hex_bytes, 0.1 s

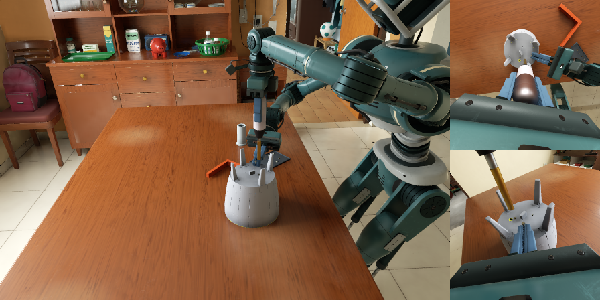R 90 561 939, -33 41 -85, -94 -1 35, 2. L 93 378 900, 1 100 0, 36 0 93, 36. Base. Camera 716, -1 48 88, 100 3 0

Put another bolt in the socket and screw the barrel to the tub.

800800800800800800FF27FF810800800800800FEF800800800
